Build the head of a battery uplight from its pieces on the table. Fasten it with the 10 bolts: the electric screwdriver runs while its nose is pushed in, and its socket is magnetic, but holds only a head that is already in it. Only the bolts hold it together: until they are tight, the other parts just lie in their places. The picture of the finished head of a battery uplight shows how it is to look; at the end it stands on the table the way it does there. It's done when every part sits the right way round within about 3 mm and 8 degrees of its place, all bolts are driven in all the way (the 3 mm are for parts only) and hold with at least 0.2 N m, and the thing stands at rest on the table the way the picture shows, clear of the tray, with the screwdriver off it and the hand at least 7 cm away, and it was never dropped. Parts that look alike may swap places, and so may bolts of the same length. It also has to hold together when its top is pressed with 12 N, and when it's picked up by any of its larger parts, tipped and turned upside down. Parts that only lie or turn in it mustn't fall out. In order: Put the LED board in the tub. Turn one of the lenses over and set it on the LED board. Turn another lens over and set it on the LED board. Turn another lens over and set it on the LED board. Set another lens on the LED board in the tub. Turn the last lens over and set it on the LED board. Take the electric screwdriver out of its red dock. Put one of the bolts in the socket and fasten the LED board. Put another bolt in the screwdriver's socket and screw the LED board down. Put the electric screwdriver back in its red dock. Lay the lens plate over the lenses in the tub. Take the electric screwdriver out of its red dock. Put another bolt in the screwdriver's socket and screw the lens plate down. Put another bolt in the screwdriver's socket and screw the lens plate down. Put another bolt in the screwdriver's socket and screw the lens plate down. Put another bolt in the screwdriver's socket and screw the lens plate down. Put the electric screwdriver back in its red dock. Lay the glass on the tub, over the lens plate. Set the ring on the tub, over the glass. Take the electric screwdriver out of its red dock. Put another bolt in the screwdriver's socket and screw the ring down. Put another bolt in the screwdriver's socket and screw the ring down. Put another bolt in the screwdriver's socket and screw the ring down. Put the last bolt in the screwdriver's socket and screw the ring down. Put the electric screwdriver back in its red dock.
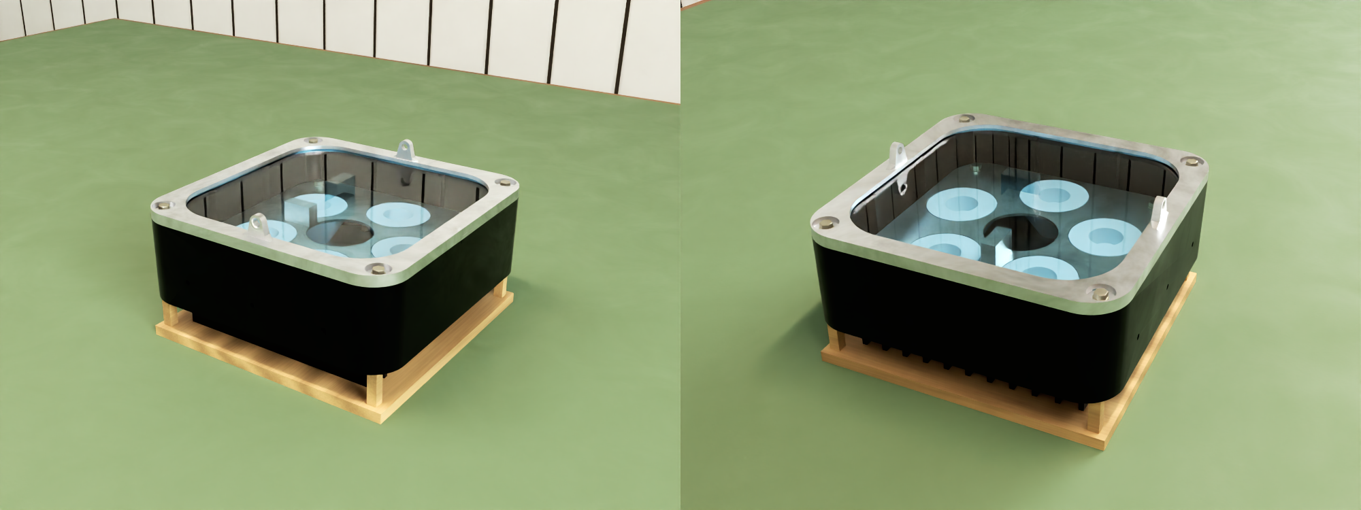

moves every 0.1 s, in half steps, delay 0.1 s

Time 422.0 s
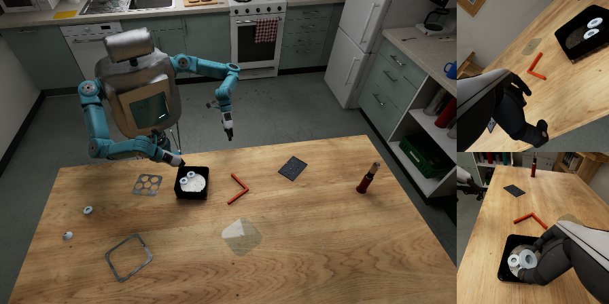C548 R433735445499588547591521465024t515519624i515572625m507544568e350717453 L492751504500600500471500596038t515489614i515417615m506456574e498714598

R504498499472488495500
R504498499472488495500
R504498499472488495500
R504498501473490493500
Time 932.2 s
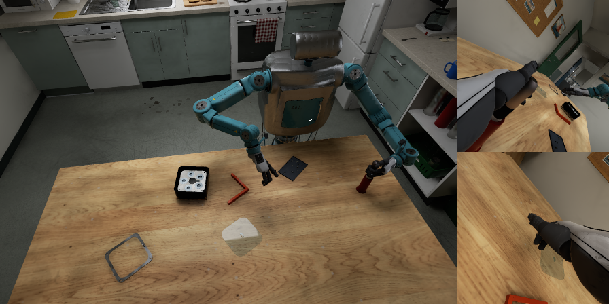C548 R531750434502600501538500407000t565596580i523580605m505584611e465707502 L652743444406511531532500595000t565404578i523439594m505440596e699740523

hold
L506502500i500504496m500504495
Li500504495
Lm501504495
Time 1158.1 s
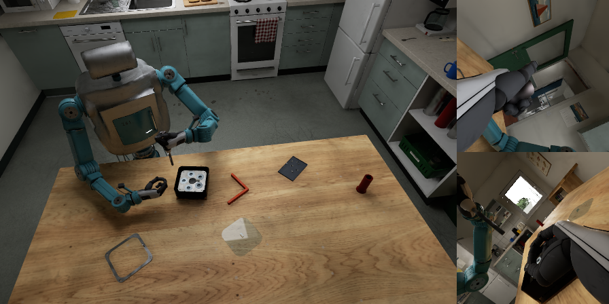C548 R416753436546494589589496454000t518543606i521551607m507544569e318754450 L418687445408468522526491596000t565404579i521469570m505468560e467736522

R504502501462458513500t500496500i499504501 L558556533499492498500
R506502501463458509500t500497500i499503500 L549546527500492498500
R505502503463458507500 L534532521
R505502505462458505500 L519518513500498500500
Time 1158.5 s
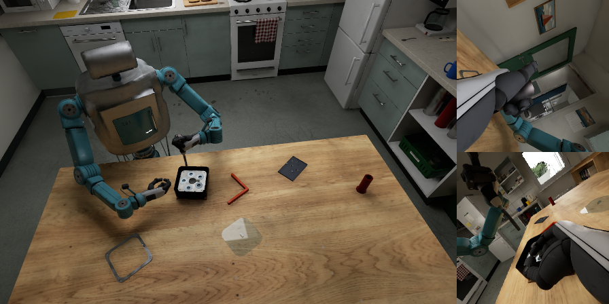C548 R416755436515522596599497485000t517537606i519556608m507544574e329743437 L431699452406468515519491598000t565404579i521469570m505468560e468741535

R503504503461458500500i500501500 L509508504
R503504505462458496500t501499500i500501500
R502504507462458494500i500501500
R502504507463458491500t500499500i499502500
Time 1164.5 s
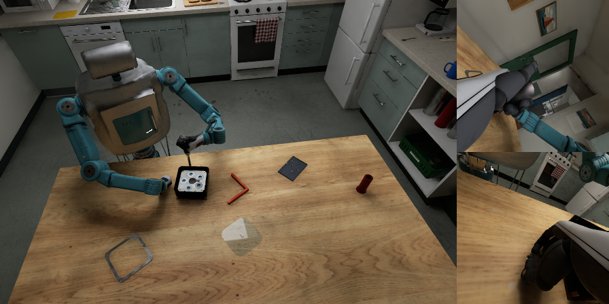C548 R409786441481598506541503591005t518533606i518561608m507544574e344732432 L433702453406468514518491598000t565404579i521469570m505468560e468741537

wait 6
R498502500
hold
R500504500
Rt500501500i500499500
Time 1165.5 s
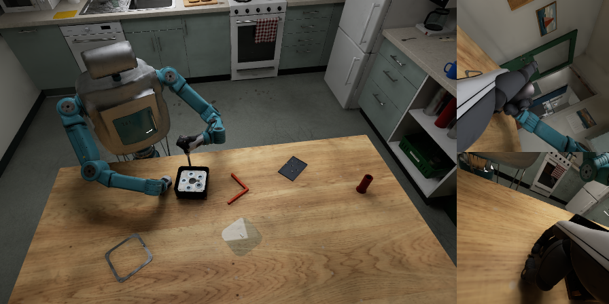C548 R409787441481598506541503591005t518533606i518561608m507544574e344732433 L433702453406468514518491598000t565404579i521469570m505468560e468741537

R500504500t500503499i500498499m500500499
Rt500504499i500496499m500500497
hold
R500504500t500502499m500500497
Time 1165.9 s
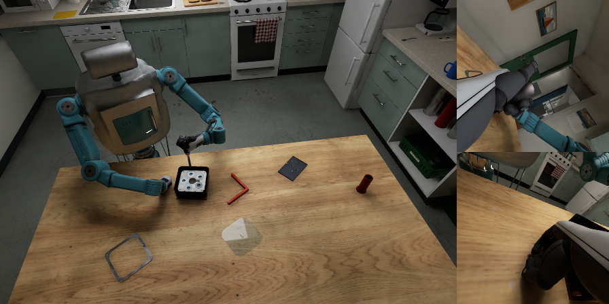C548 R410787441481598506541502591001t518536605i518559606m507544572e344732433 L433702453406468514518491598000t565404579i521469570m505468560e468741537

Rt500502499m500500497
Ri500499500m500500497
Rt500498502i500502502m500499504
Rm499500505
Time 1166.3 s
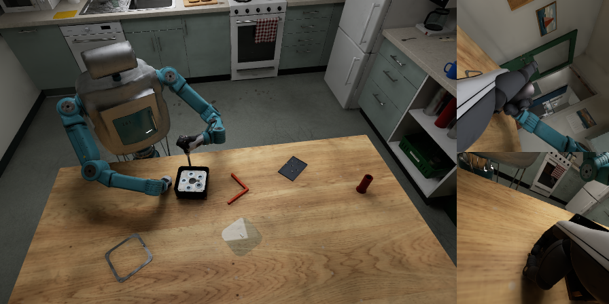C548 R410787441481598506541502591000t518538604i519557606m507544569e344732433 L433702453406468514518491598000t565404579i521469570m505468560e468741537

Rt500500501i500500501m499500503
R498504500t500502499i500498500m500500497
hold
R498502500t500502499m500500497
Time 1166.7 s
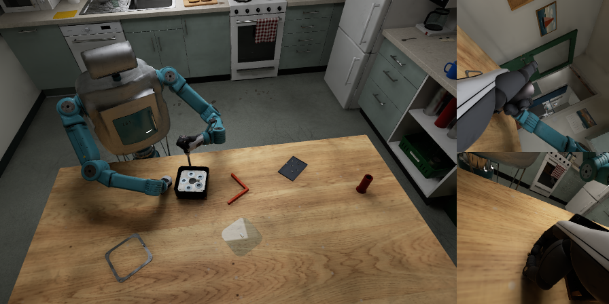C548 R410787441482598506541502591000t518538605i519556606m506543571e344732433 L433702453406468514518491598000t565404579i521469570m505468560e468741537

Rt500502500i500498500m500500497
Rm500500497
Ri500498500m500500497
R500504500t500502500m500500497
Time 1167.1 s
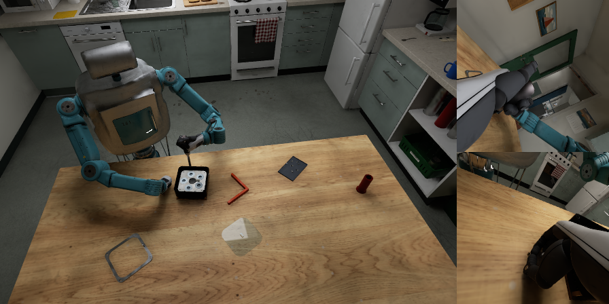C548 R410787441481598506541502591000t518540605i519554606m506543567e344732433 L433702453406468514518491598000t565404579i521469570m505468560e468742537

Ri500498500m500500497
Rm500501498
Rm500501498
Rm500501499
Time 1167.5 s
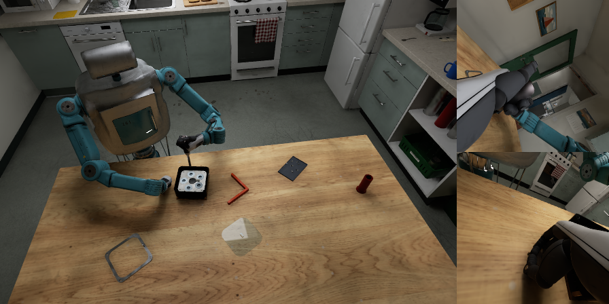C548 R410787441481598506541502591000t518540605i519554606m506544564e344732433 L433702453406468514518491598000t565404579i521469570m505468560e468741537

Rt500502499m500501499
R498502500
hold
hold
hold
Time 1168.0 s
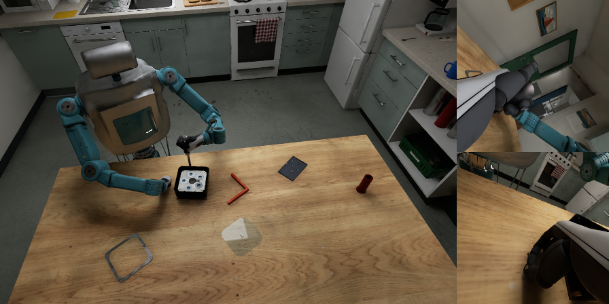C548 R410787441481598506541502591000t518540605i519554606m506545563e344732433 L433702453406468514518491598000t565404579i521469570m505468560e468742537

hold
Re512534540
hold
R500502502i500498499
R500500500
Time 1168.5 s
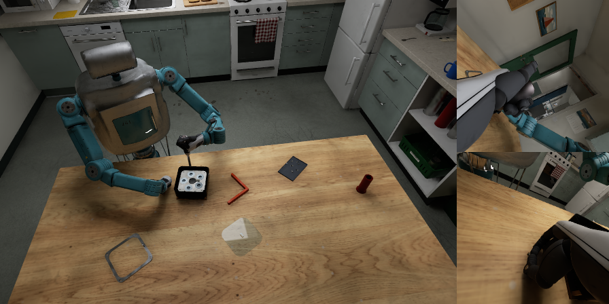C548 R409787441481598506541502591000t518540605i519554606m506545563e345736438 L433701453406468514518491598000t565404579i521469570m505468560e468741537

R500496500
R500494500
R500494500
hold
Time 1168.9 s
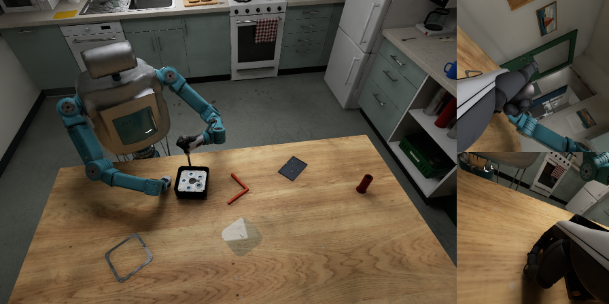C548 R409786441481598506541503591000t518540605i519554606m506545563e345736438 L433702453406468514518491598000t565404579i521469570m505468560e468741537

R500498500
hold
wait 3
Rt500503499i500497499
Rt501508496i502492496m500500502
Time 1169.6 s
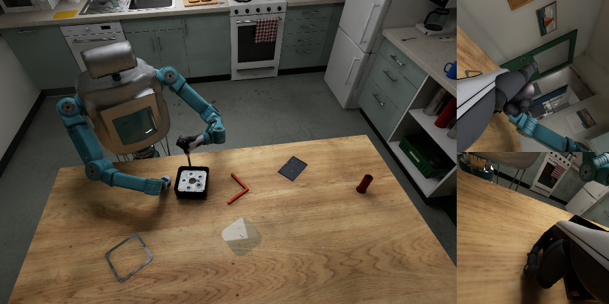C548 R409786441481598506541503591000t518540605i519554606m506545563e345736437 L433702453406468514518491598000t565404579i521469570m505468560e468741537

Rt502514492i503487492
Rt502515491i503486491m500500501
R500498500t502516490i502485490m500500499
R500490500
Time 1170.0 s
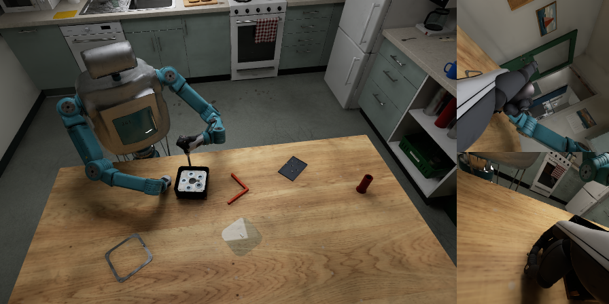C548 R409786441481598506541503591000t517541605i519553607m506545564e345736437 L433702453406468514518491598000t565404579i521469570m505468560e468741537

R500480500e497492487
R498472500
R498468500e495482478
R500472500
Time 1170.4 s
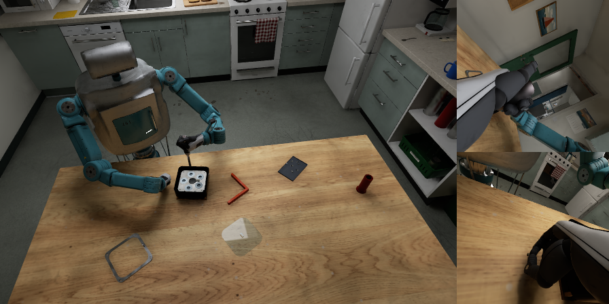C548 R409781441481598505541503591000t517541605i519553607m506545563e344735436 L433702453406468514518491598000t565404579i521469570m505468560e468741537

R500480500e498482485
R500488500502500500500
hold
hold
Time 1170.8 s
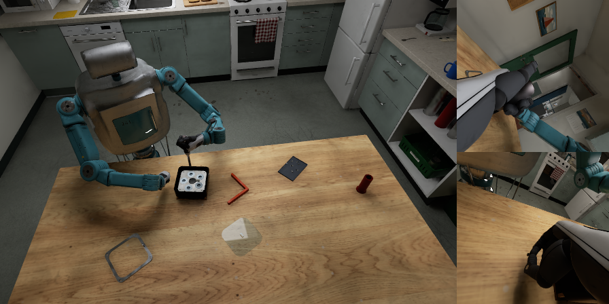C548 R409777441481598506541502591000t517541605i519553607m506545563e344731432 L433702453406468514518491598000t565404579i521469570m505468560e468741537

hold
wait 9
R500490500
R502478500
R500456500e497480481
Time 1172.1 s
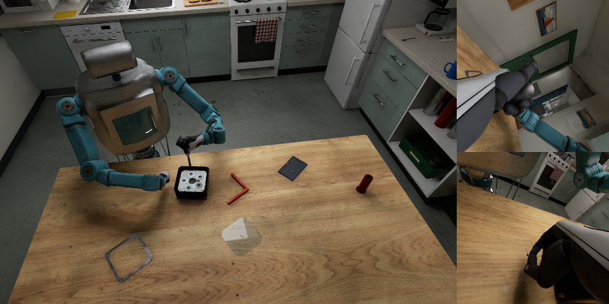C548 R409777441481598506541502591000t517541605i519553607m506545563e344731432 L433702453406468514518491598000t565404579i521469570m505468560e468741537

R500436502e494462467
R500440502e495458470
R500456500
R500476500
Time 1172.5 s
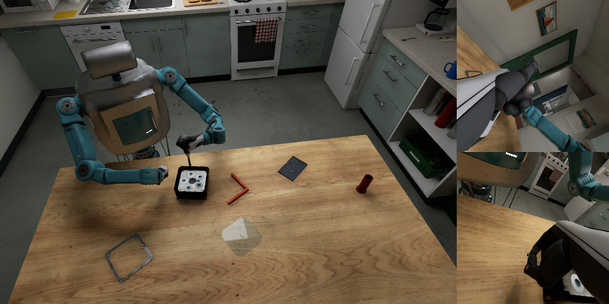C548 R409765441481598506541502591000t517541605i519553607m506545563e343724427 L433702453406468514518491598000t565404579i521469570m505468560e468741537

hold
Ri503485489
hold
hold
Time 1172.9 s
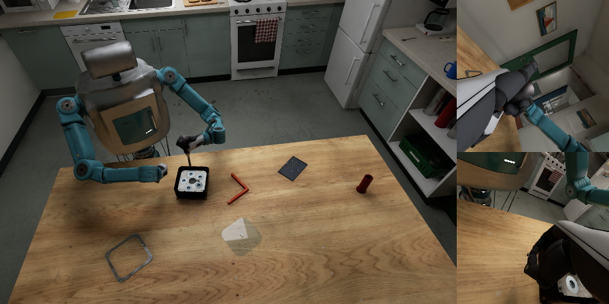C548 R409762441481598506541502591000t517541605i519553607m506545563e343723426 L433702453406468514518491598000t565404579i521469570m505468560e468741537

Rt503515490
B500501498
B499506491
B498513481
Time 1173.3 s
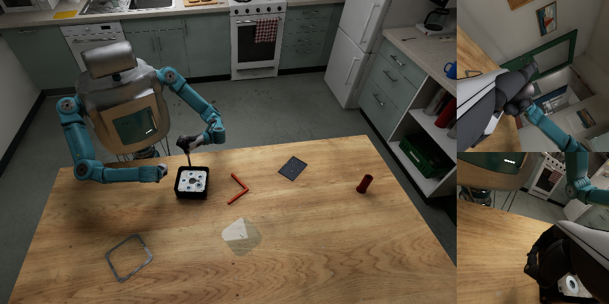C548 R409762441481598506541502591000t518541606i520553607m506545563e343723426 L433702453406468514518491598000t565404579i521469570m505468560e468741537

Ri503485488 B497521470
B496527461
B495533452
B495539444
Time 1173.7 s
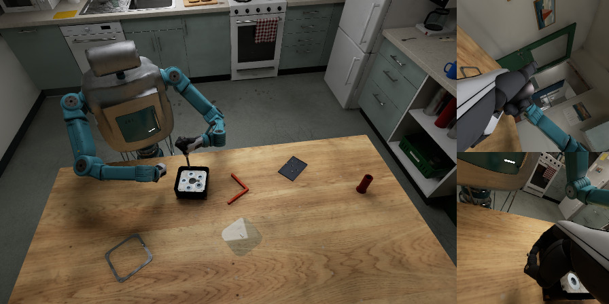C548 R407762442482598508549502587000t518541606i519553607m506545563e340723433 L432702452408468522526491596000t565404579i521469570m505468560e474741532

B495543437
B495547431
B495550427
B494552425
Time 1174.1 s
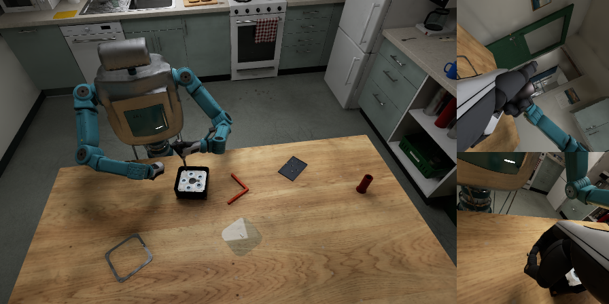C548 R404762445484598511565502576000t518541606i519553607m506545563e335723449 L430702450414468540545491589000t565404579i521469570m505468560e487741521

B494552424
B495552424
B495551425
B495549428
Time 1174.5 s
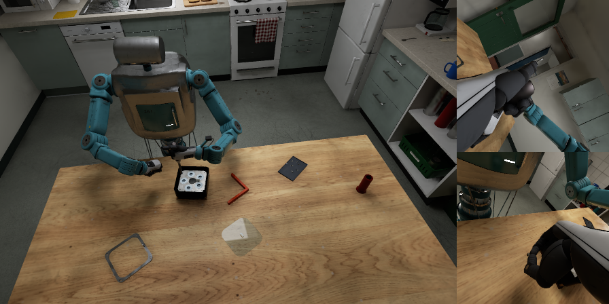C548 R400762450487598515581502559000t518541606i519553607m506545563e335723470 L427701448426468559564491576000t565404579i521469570m505468560e498741503

Rt504515491 B495546433
B495541440
B495536447
B496531454
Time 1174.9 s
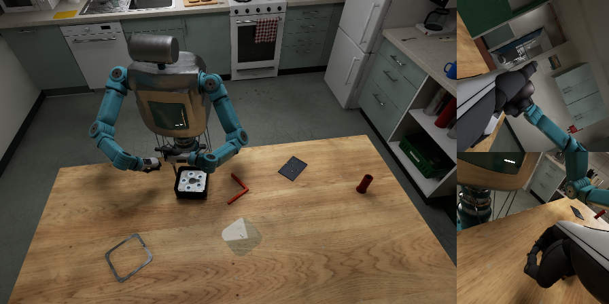C548 R398762455490598517591502541000t518541606i519553607m506545563e338723488 L423702447440467573579491561000t565404579i521469570m505468560e505741486

B497525463
B497518473
B498511483
hold
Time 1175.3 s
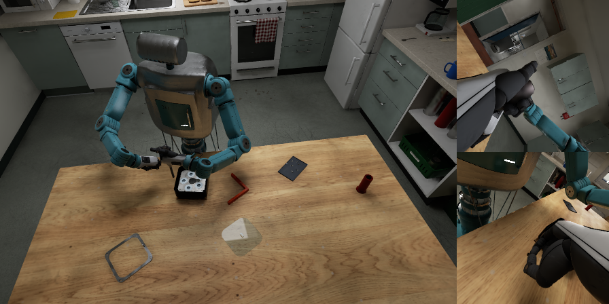C548 R397762457492598518596502529000t518541606i519553607m506545563e341723498 L421702447449467580586491551000t565404579i521469570m505468560e507741476

hold
hold
hold
hold
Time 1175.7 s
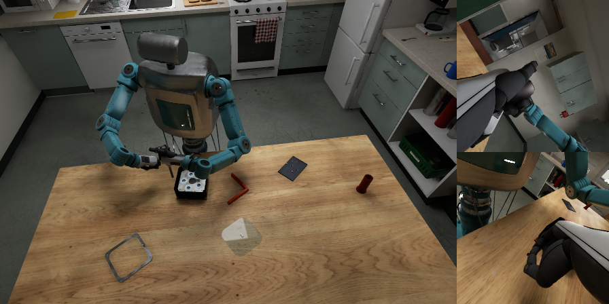C548 R396762458492598518596502528000t518541606i519553607m506545563e342723498 L421702447450468580586491550000t565404579i521469570m505468560e507741475

hold
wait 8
R500500500502502500500
R500498498502504500500
R501496496506510501500
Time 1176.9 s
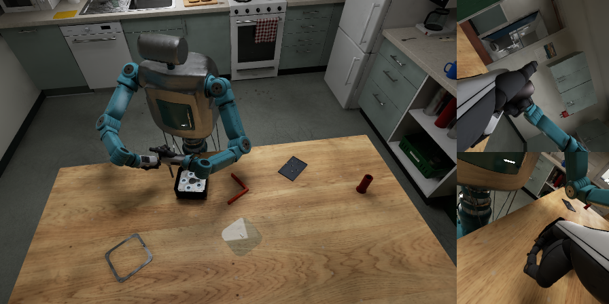C548 R396762458492598519596502528000t518541606i519553607m506545563e342723498 L421702447450468580586491550000t565404579i521469570m505468560e507741475

R500494494512516503500
R500492492520524503500
R499490489524530502500
R497488489527534501500
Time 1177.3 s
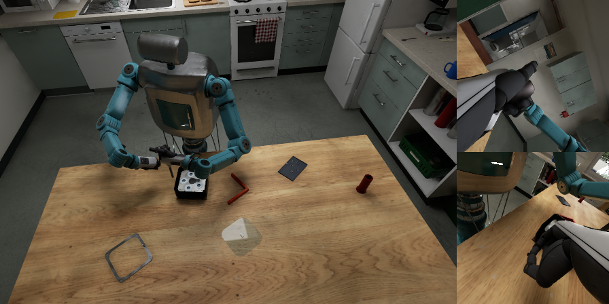C548 R396761457494596528599502516000t518541606i519553607m506545563e343722497 L421702447450468580586491550000t565404579i521469570m505468560e507741475

R495488486529536501500
R497488487529538499500
R497488487530538495500
R497490489529538493500
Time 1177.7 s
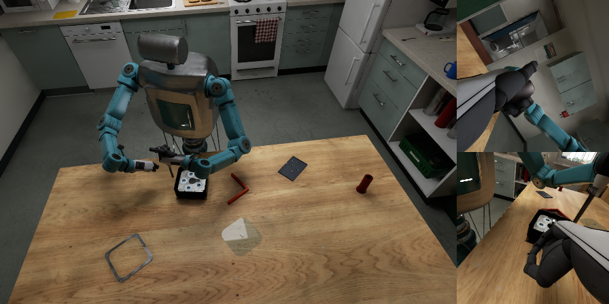C548 R396758455504587548599501490000t518541606i519553607m506545563e344721497 L421702447450468580586491550000t565404579i521469570m505468560e507741475

R496490491527538492500
R494490492525536490500
R494490492523532489500
R494492492521530489500
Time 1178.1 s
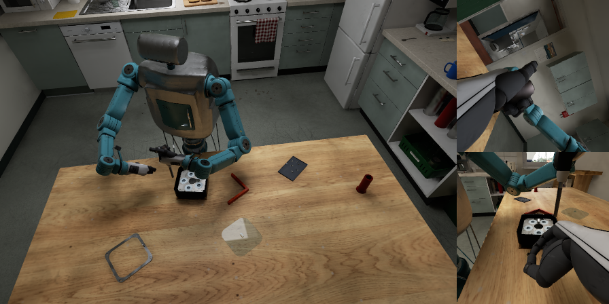C548 R396755453525575562593500462000t518541606i519553607m506545563e342724499 L421702447450468580586491550000t565404579i521469570m505468560e507741475

R498492493519530488500
R497492495518528488500
R497492495518526486500
R495494495516526486500e479516524
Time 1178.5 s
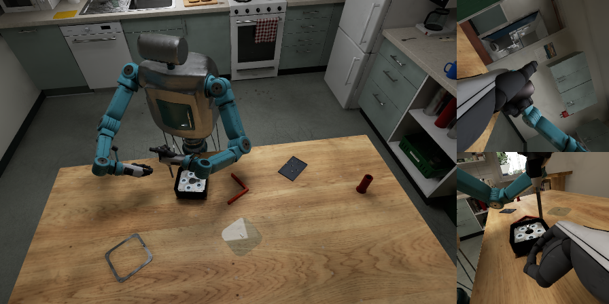C548 R396753452545562564582500443000t519541606i519553607m506545563e339727503 L421702447450468580586491550000t565404579i521469570m505468560e507741475

R495494497514526487500
R497494497514524487500
R497494497514524485500
R497494497512524485500
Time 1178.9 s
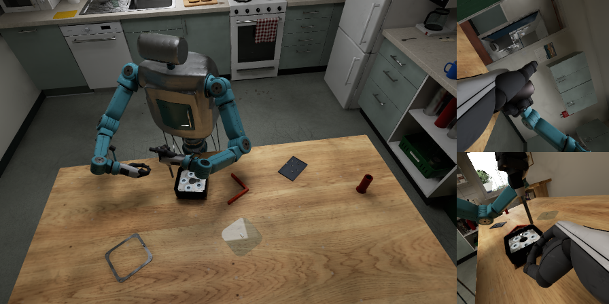C548 R396751451563549560570499428000t519541606i519553607m506545563e335731508 L421702447450468580586491550000t565404579i521469570m505468560e507741475

R497494497510524484500
R497494497510524484500
R499494498510522484500
R499494498508522485500
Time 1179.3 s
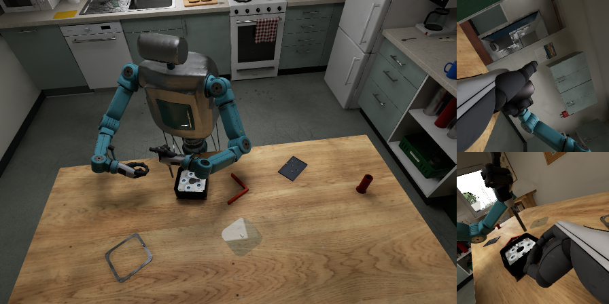C548 R396749450578536551555498417000t519541606i519553607m506545563e333737515 L421702447450468580586491550000t565404579i521469570m505468560e507741475

R499496498508520485500
R499496498506520485500t502515491
R499496498506520485500
R498496500506520485500
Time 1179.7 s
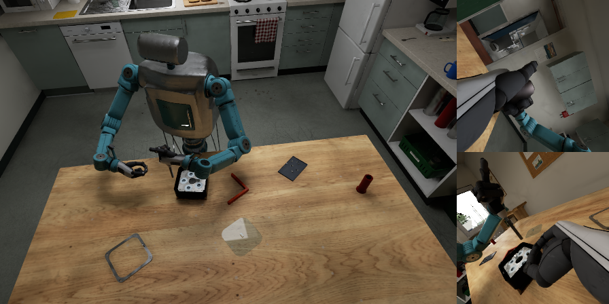C548 R396747449589524540541498409000t519541606i519553607m506545563e332742522 L421702447450468580586491550000t565404579i521469570m505468560e507741475

R498496500506520485500
R499496498504518485500
R500496498502518484500
R500496498502518486500
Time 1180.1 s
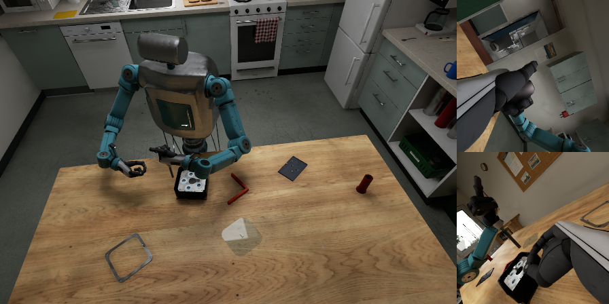C548 R396746448595512527527498404000t519541606i519553607m506545563e332746529 L421702447450468580586491550000t565404579i521469570m505468560e507741475

R500496500503518486500
R498494500503516486500 L498496501
R500496500502516486500 L493494502
R500496500500518485500 L480480507500504500500
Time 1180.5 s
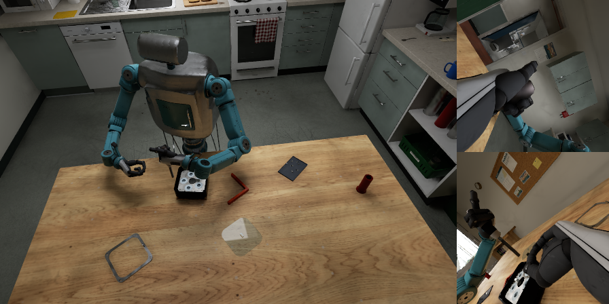C548 R396745447599502514514497401000t519541606i519553607m506545563e334750535 L421701447450468580586491550000t565404579i521469570m505468560e507741475

R500496500500518485500 L462464513500506500500
R500496498502516486500 L446450519498508500500
R500496498500516485500 L436444523498510500500
R500494498500518485500e517516523 L432440524500510500500
